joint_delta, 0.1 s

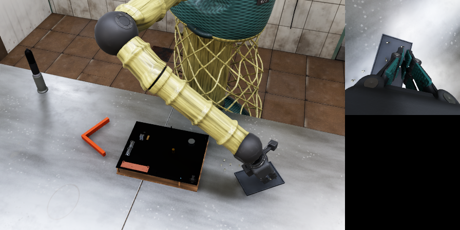R joints 100 60 49 101 -60 -38 -63, 706 -317 810, 8 49 -87, 99 -16 0, 7. Torso joints 698. Base. Camera 1094 -893 1762, -60 33 -73, 48 88 0

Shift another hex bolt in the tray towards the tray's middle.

R483493522480529449401501 B500500500
